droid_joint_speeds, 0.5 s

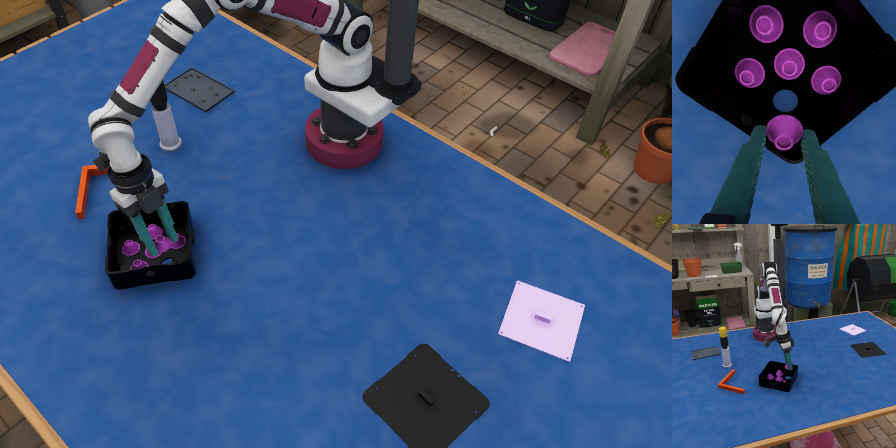R joints 6 48 82 -3 61 -120, 473 -10 75, 0 18 -98, -100 1 0, 32. Camera 776 697 961, -47 -44 -77, -68 73 0

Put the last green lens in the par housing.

[0.01, 0.18, 0.01, 0.10, -0.22, 0.00, 0.67]
